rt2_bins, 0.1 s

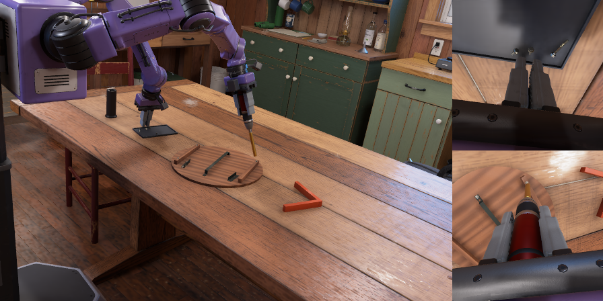R 635 -264 192, 17 -31 -94, 13 -93 33, 31. L 501 147 28, 3 27 -96, -99 11 0, 8. Base. Camera -372 -1288 639, 62 68 -38, 76 -63 12

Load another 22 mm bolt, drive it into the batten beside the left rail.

0 132 121 132 138 135 128 255 128 128 128 128 128 128 231 128 128 128
